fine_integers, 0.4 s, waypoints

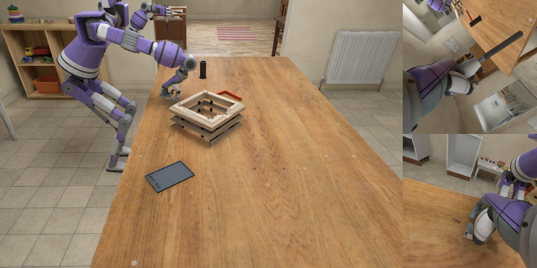R 481 -471 22, -1 -27 -96, -98 21 -5, 3, tips 17 34 106, 18 60 108, 6 44 74, -10 40 66. L 468 448 297, 96 28 -6, -28 96 3, 0, tips 35 -64 103, 20 -37 68, 5 -37 68, -9 -33 63. Base. Camera 605 -1697 638, 3 83 -56, 100 -3 1
48142,-47058,2157,18467,-23038,3084,329,1723,3375,10599,1834,6043,10803,627,4364,7398,-989,4036,6568,46781,44822,29716,-2047,16242,2435,0,3544,-6406,10267,2017,-3749,6817,549,-3656,6772,-923,-3327,6309,0,0,0

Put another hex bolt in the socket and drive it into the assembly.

47573,-49899,541,17129,-23987,2975,322,1726,3395,10640,1758,5992,10776,624,4378,7385,-992,3983,6574,46765,44793,29768,-2054,16297,2430,0,3392,-6546,10196,2075,-4448,5817,549,-4555,5771,-1026,-4323,5208,2,8,0
